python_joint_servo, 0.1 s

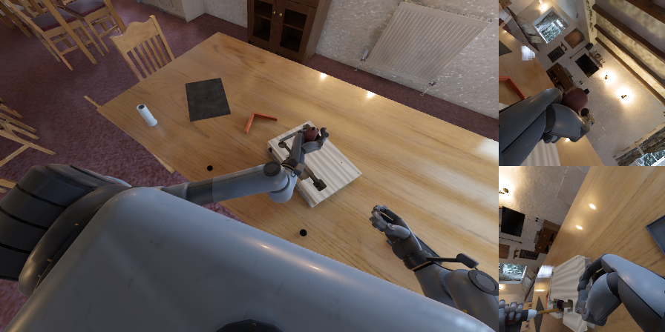R joints -49 52 11 124 131 -29 27, 360 -286 121, 35 94 1, 77 -29 -56, 0, tips 18 39 107, 24 50 109, 6 43 72, -13 41 64. L joints 8 24 -52 123 122 48 -20, 496 -82 229, 61 -79 5, -79 -61 -4, 0, tips 38 -59 105, 24 -37 70, 6 -36 69, -12 -33 63. Torso joints 672. Base. Head 21 62. Camera 110 23 648, 44 17 -88, 36 -93 0
right.servo_j([-0.850, 0.916, 0.184, 2.162, 2.285, -0.508, 0.479])
right.gripper.move(0.000)
right.move_thumb(0.018, 0.039, 0.107)
right.move_index(0.024, 0.050, 0.109)
right.move_middle(0.006, 0.043, 0.072)
right.move_ring(-0.013, 0.041, 0.064)
left.servo_j([0.138, 0.416, -0.907, 2.138, 2.130, 0.830, -0.341])
left.gripper.move(0.000)
left.move_thumb(0.038, -0.059, 0.105)
left.move_index(0.024, -0.037, 0.070)
left.move_middle(0.006, -0.036, 0.069)
left.move_ring(-0.012, -0.033, 0.063)
torso.move(0.672)
base.move(0.000, 0.000, 0.000)
head.move(0.366, 1.086)

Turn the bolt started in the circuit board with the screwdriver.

right.servo_j([-0.850, 0.915, 0.185, 2.162, 2.285, -0.509, 0.477])
right.move_thumb(0.018, 0.040, 0.107)
right.move_index(0.024, 0.050, 0.108)
left.servo_j([0.182, 0.525, -0.891, 2.170, 2.260, 0.696, -0.329])
left.move_thumb(0.037, -0.062, 0.103)
left.move_index(0.022, -0.044, 0.056)
left.move_middle(0.009, -0.047, 0.060)
left.move_ring(-0.010, -0.044, 0.052)
